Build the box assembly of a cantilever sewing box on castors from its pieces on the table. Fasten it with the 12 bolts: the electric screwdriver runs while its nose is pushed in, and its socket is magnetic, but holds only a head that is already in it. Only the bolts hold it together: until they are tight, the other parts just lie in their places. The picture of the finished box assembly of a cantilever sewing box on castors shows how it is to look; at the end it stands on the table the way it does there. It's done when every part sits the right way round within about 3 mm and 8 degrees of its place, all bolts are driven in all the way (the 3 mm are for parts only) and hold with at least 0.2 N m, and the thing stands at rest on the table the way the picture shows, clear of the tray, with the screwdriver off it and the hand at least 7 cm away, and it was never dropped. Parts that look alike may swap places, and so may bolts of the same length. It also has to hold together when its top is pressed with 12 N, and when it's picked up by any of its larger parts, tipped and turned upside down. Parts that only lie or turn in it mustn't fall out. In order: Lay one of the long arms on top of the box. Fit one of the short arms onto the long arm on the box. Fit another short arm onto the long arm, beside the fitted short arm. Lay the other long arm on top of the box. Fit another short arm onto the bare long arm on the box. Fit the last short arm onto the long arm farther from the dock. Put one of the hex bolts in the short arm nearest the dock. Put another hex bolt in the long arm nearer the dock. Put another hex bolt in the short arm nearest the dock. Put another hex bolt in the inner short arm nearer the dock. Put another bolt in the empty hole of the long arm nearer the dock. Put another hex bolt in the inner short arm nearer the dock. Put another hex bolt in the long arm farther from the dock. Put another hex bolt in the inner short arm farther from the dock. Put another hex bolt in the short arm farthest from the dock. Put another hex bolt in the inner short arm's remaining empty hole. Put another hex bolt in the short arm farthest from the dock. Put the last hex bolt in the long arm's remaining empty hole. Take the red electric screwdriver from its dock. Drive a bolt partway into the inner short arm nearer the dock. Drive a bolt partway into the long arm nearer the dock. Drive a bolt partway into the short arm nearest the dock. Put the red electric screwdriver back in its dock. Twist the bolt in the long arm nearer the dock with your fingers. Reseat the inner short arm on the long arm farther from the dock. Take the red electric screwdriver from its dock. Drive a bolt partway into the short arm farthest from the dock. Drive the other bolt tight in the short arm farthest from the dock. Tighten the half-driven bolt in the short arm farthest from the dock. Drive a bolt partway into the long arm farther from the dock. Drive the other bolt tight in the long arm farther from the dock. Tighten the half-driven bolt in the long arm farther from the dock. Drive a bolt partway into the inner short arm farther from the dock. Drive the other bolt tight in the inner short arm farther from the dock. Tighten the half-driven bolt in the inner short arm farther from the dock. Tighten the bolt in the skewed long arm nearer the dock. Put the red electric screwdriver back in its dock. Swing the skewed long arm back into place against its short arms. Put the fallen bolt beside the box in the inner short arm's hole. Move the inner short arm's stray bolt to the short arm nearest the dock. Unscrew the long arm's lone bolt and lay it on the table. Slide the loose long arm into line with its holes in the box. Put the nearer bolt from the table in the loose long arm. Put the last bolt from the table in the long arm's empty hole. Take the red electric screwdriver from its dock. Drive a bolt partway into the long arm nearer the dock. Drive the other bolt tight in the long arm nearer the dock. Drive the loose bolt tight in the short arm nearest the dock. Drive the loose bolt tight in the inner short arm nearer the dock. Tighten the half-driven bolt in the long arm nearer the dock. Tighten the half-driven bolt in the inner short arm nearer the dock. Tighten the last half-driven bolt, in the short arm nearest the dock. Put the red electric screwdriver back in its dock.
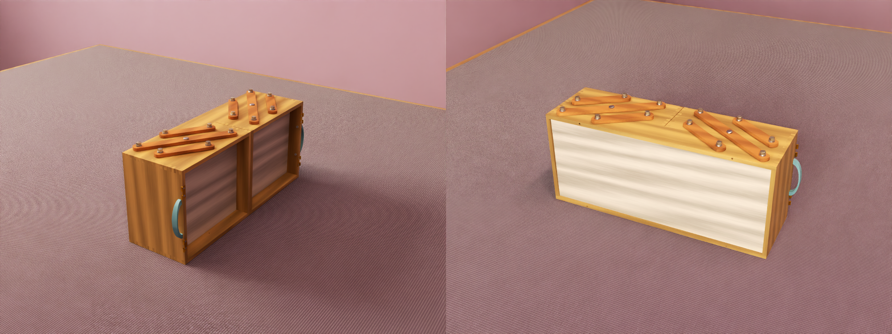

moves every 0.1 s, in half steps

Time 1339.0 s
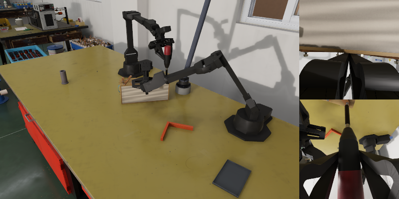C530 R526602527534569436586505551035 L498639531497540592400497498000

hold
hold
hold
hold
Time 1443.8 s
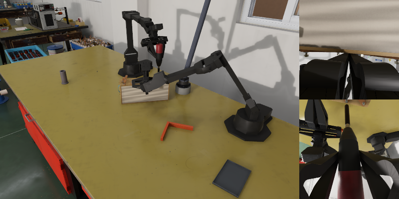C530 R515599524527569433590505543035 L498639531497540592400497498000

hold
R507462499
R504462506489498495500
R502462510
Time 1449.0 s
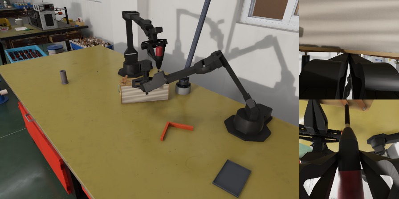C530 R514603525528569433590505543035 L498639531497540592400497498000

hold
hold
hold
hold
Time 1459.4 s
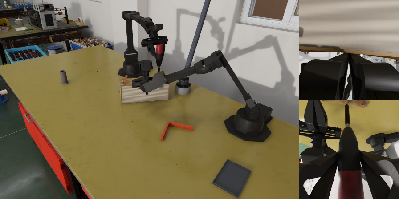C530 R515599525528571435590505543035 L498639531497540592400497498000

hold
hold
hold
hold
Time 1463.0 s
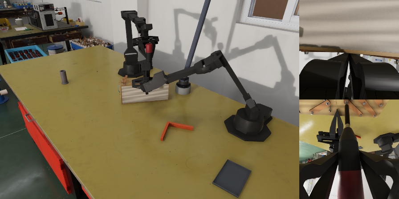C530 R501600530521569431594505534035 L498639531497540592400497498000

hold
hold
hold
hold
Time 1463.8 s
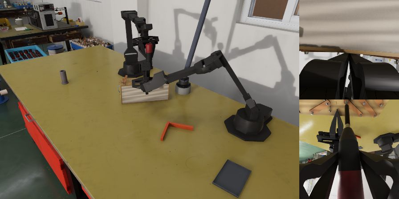C530 R501600530521569431594505534035 L498639531497540592400497498000

hold
hold
hold
hold
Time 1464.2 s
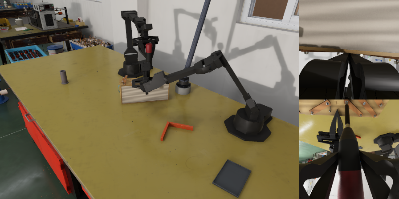C530 R501600530521569431594505534035 L498639531497540592400497498000

hold
hold
hold
hold
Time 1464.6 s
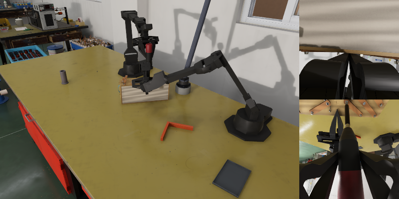C530 R501600530521569431594505534035 L498639531497540592400497498000

hold
hold
hold
hold
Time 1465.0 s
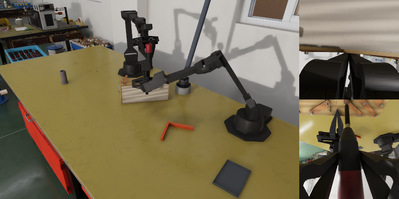C530 R501600530521569431594505534035 L498639531497540592400497498000

hold
hold
hold
hold
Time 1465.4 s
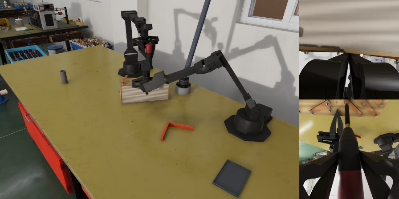C530 R501600530521569431594505534035 L498639531497540592400497498000

hold
hold
hold
hold
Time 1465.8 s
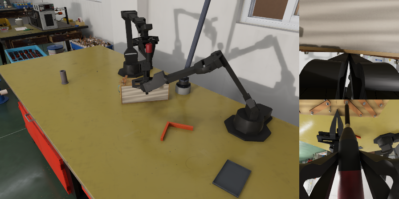C530 R501600530521569431594505534035 L498639531497540592400497498000

hold
hold
hold
hold
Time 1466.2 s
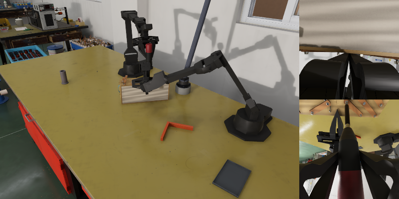C530 R501600530521569431594505534035 L498639531497540592400497498000

hold
R499464502
R504466506
R506468507490498498500
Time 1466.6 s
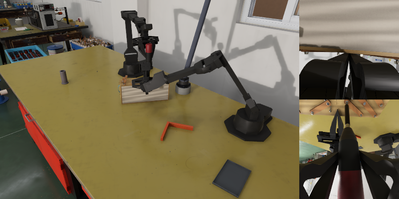C530 R500600530521569431594505534035 L498639531497540592400497498000

R508470506
R507472503
R505472502489498495500
R504474502
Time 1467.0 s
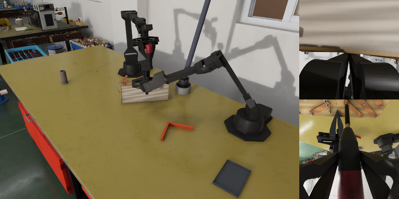C530 R501601531521569431594505534035 L498639531497540592400497498000

R503474503
R501472503
R501472503
hold
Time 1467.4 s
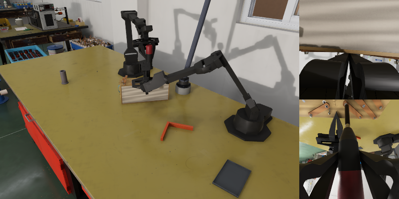C530 R501602531522569431594505535035 L498639531497540592400497498000

R502468501
hold
hold
hold
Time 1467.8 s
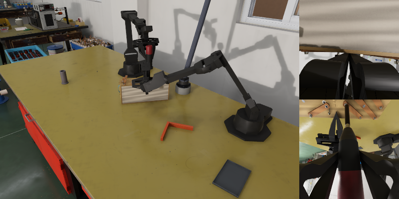C530 R501603531522569431594505535035 L498639531497540592400497498000

hold
hold
hold
hold
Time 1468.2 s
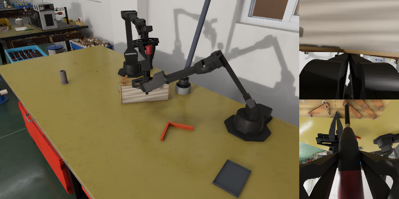C530 R501603531522569431594505535035 L498639531497540592400497498000

hold
R500472500492500499500
R495480498495502498500
R491486496496502498500
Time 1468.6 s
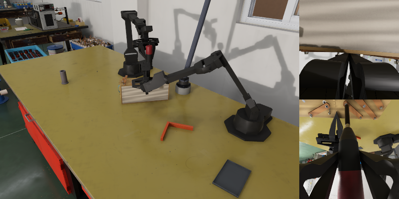C530 R501603531522569431594505535035 L498639531497540592400497498000

R491484496
R489480495495502498500
R492478492
R496476489
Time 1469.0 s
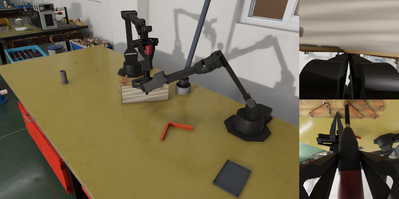C530 R500603531522569431594504534035 L498639531497540592400497498000

R504476491492500499500
R508476492492498499500
R508476497
R508478501494498499500
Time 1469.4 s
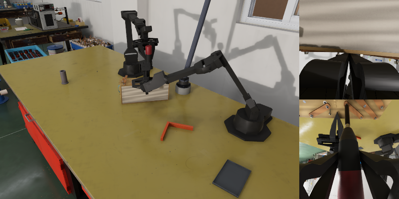C530 R500603531522569431594504534035 L498639531497540592400497498000

R507478503
R503478503
R499478502495500498500
R496478500495502498500
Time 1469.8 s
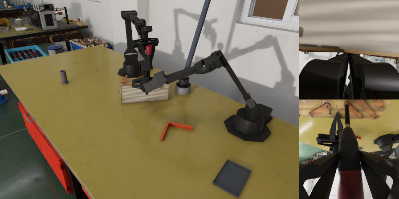C530 R501603531522569431594505534035 L498639531497540592400497498000

R495476496493502497500
R497474492
R501474492
R504474495493500497500
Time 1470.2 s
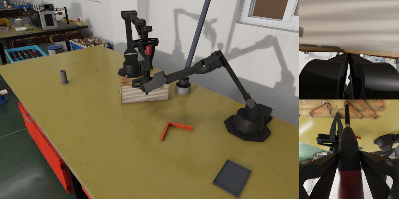C530 R501603531522569431594505534035 L498639531497540592400497498000

R504476500
R504476502
R497476501495500498500
R495476502
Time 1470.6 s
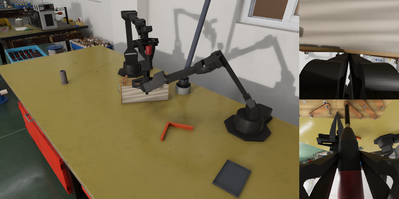C530 R500603531521569431594505534035 L498639531497540592400497498000

R495476502495502498500
hold
hold
hold
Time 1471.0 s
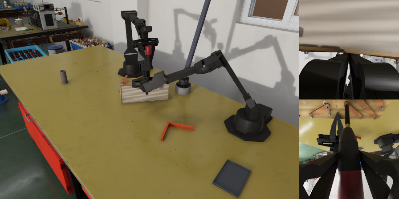C530 R500603531521569431594504534035 L498639531497540592400497498000

hold
hold
hold
hold
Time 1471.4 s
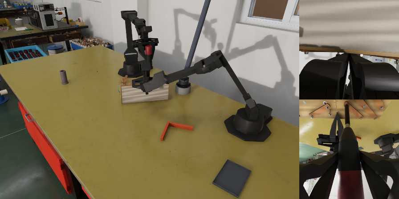C530 R500603531521569431594504534035 L498639531497540592400497498000

hold
hold
R496476500
R498480499
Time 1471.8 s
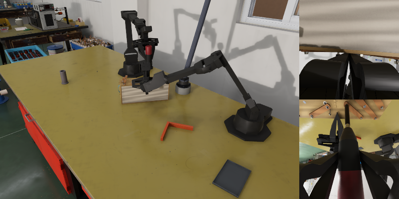C530 R500603531521569431594504534035 L498639531497540592400497498000

R499486497496500498500
R500492496498500499500
R502498496500500500500
R502506496502500501500
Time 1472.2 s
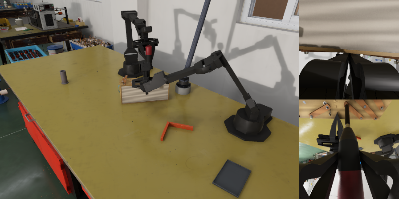C530 R500603531521569431594505534035 L498639531497540592400497498000

R502514496506500501500
hold
R501510498
R500510500
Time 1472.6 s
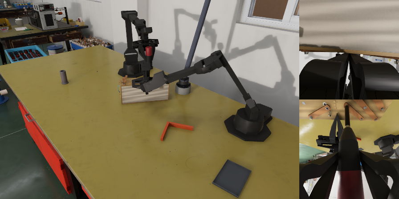C530 R500604530521570432594504534035 L498639531497540592400497498000

R500512500
R500512500504500502500
hold
R499512502
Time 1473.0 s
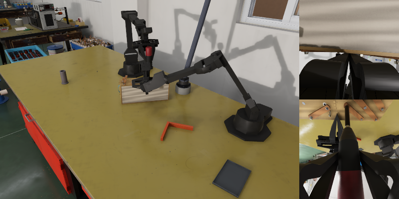C530 R500605530521571432594504534035 L498639531497540592400497498000

hold
R499512502
hold
hold
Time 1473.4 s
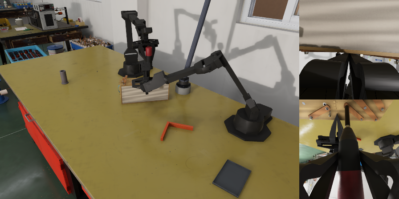C530 R500605530521571432594504534035 L498639531497540592400497498000

hold
R499514502
hold
hold
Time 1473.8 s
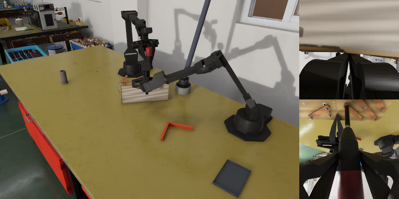C530 R500605530521571432594504534035 L498639531497540592400497498000

hold
R500514500
hold
hold
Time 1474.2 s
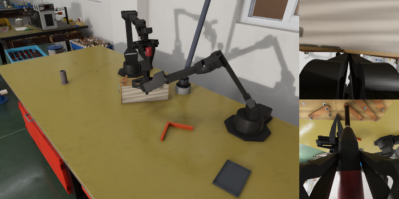C530 R501605530521571433594505534035 L498639531497540592400497498000

hold
hold
hold
hold
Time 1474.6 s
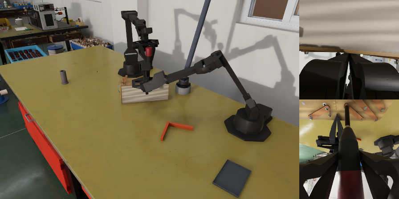C530 R501605530521571433594505534035 L498639531497540592400497498000

hold
hold
hold
hold
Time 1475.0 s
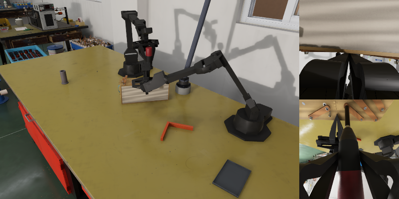C530 R501605530521571433594505534035 L498639531497540592400497498000

hold
R500506500
R502478496495500498500
R502452495486500496500
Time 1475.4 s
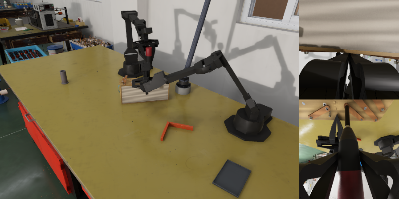C530 R501605530521571433594505534035 L498639531497540592400497498000

R501440494485500495500
R501438494
R501434494
R501430494
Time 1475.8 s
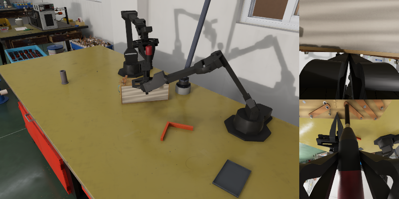C530 R501603530521570432594504534035 L498639531497540592400497498000

R500432496
R499434497488500497500
R498436499
hold
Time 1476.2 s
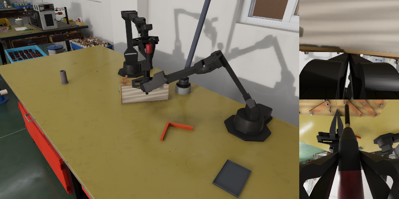C530 R501600530521570432594504534035 L498639531497540592400497498000

R498444499
R499446497
hold
hold
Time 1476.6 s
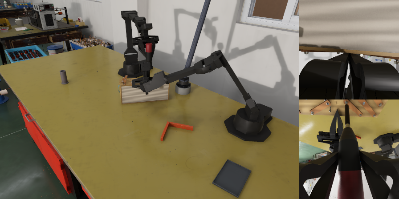C530 R501599530521570432594504534035 L498639531497540592400497498000

hold
hold
hold
hold
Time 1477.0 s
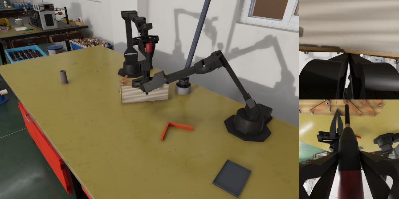C530 R501599530521570432594504534035 L498639531497540592400497498000

hold
hold
hold
hold
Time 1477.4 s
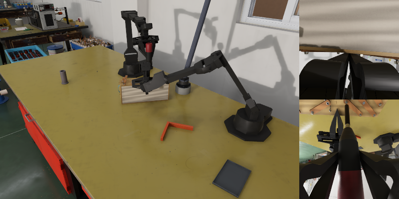C530 R501599530521570432594504534035 L498639531497540592400497498000

hold
hold
hold
hold
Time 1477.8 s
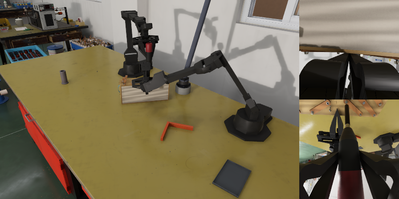C530 R501599530521570432594504534035 L498639531497540592400497498000

hold
hold
hold
hold
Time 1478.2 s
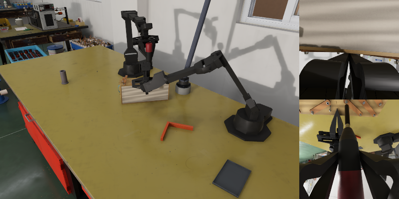C530 R501599530521570432594505534035 L498639531497540592400497498000

hold
hold
hold
hold
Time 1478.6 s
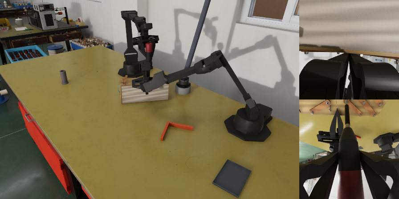C530 R501599530521570432594505534035 L498639531497540592400497498000

hold
hold
hold
hold
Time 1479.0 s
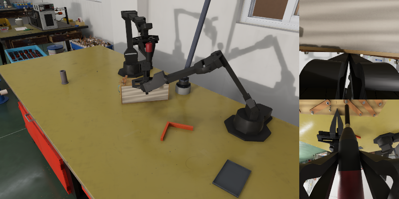C530 R501599530521570432594505534035 L498639531497540592400497498000

hold
hold
hold
hold
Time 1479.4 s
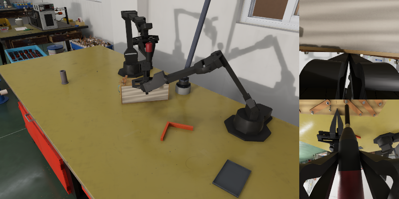C530 R501599530521570432594505534035 L498639531497540592400497498000

hold
hold
hold
hold
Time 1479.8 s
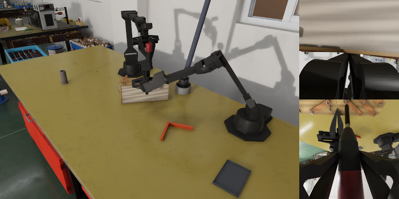C530 R501599530521570432594505534035 L498639531497540592400497498000

hold
hold
hold
hold
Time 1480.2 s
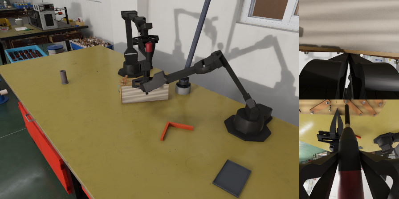C530 R501599530521570432594505534035 L498639531497540592400497498000

hold
hold
hold
hold
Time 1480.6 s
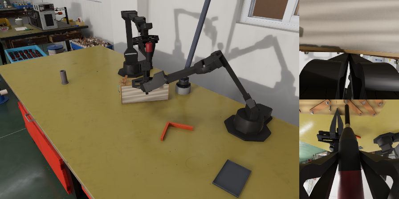C530 R501599530521570432594505534035 L498639531497540592400497498000

hold
hold
hold
hold
